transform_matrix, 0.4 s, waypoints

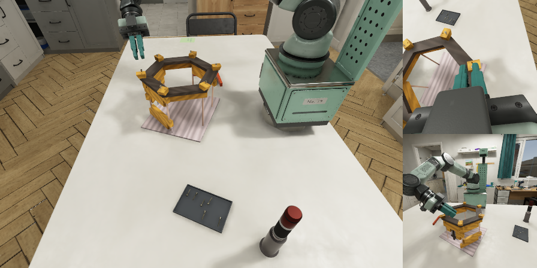R 567 -71 258, -13 75 -65, 99 11 -6, 11. Camera 395 648 584, -4 -70 -72, -100 7 -1
matrix: -0.024 0.992 -0.125 0.567 0.652 0.110 0.750 -0.071 0.758 -0.064 -0.649 0.258; gripper: 0.011

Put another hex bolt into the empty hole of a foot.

matrix: -0.209 0.975 -0.080 0.561 0.774 0.214 0.595 -0.050 0.597 0.063 -0.799 0.303
